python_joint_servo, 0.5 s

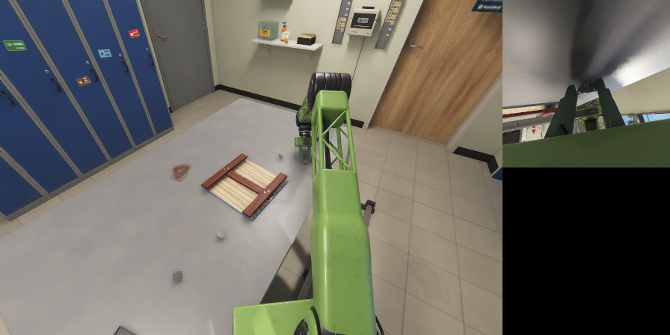R joints 12 62 73 -5 89 -6, 862 -193 12, -69 6 -72, -8 -100 0, 33. Torso joints 580. Base. Head -5 42. Camera 23 187 748, 74 -7 -67, -9 -100 0
arm.servo_j([0.211, 1.089, 1.270, -0.091, 1.545, -0.097])
arm.gripper.move(0.033)
torso.move(0.580)
base.move(0.000, 0.000, 0.000)
head.move(-0.089, 0.733)

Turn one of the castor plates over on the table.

arm.servo_j([0.212, 1.069, 1.275, -0.091, 1.560, -0.098])
arm.gripper.move(0.031)
head.move(-0.086, 0.734)
